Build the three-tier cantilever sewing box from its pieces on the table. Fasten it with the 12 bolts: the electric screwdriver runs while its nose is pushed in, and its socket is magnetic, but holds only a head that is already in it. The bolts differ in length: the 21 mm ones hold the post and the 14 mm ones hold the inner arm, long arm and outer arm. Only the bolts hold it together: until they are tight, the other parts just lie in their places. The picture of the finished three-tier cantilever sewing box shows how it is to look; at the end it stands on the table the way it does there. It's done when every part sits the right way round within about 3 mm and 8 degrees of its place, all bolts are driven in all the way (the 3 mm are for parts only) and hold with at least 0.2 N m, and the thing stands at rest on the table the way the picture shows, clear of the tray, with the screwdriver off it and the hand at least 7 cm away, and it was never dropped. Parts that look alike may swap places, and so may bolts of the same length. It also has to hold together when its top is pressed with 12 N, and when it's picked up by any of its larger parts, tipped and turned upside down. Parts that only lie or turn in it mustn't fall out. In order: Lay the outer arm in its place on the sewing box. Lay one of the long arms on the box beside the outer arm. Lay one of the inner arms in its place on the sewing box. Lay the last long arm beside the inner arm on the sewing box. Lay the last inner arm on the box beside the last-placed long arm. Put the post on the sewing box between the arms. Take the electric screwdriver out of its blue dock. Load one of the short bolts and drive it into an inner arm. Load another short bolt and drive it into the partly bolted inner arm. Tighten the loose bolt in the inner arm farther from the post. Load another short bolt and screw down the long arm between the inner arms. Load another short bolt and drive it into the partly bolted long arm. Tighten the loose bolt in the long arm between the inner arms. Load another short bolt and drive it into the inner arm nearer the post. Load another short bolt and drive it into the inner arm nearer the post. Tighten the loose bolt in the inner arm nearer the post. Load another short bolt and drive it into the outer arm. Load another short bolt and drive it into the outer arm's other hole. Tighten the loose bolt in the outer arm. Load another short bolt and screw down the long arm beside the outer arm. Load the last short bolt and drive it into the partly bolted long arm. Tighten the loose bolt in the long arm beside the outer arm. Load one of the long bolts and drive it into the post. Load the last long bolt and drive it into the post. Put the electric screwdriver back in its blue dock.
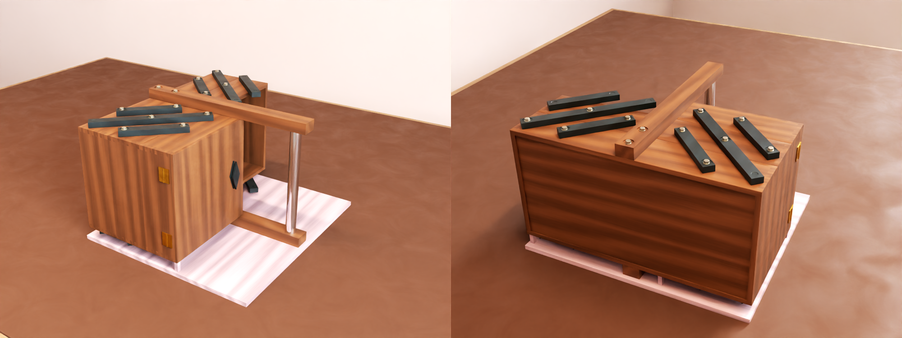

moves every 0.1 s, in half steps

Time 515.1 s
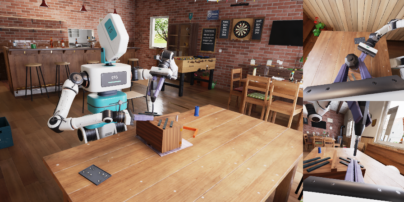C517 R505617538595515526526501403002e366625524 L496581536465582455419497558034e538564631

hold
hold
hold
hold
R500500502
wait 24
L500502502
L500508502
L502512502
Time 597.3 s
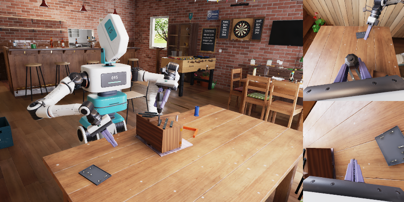C517 R452648506551584517421554471002e345602514 L506599538466582454419498558034e540577638

R529480521489474478500
R529480521489476478500
R527480521487476476500
R527478521485476476500
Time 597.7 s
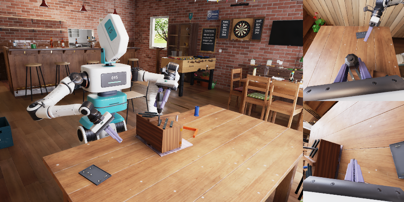C517 R459643511561577520438562452002e344603515 L506599538466582454418498558034e540577638

R528478519485478478500
R527478521485478476500
R527480521485480476500
R527480521483480476500
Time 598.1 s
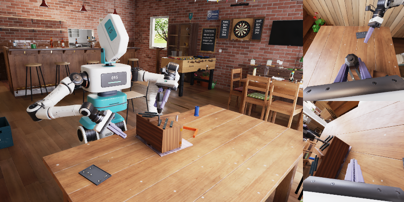C517 R465639515571567522459564435002e343605517 L506599538466582454418498558034e540577638

R527478521483480476500
R528478519481482475500
R526478519481484475500
R525478521481484475500
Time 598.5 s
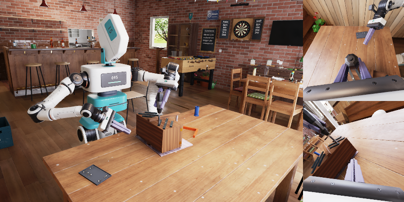C517 R471634519579557524481559422002e343608518 L506599538466582454419498558034e540577638

R525480521481484477500
R526478519481486475500
R526478519481486475500
R524480519479488475500
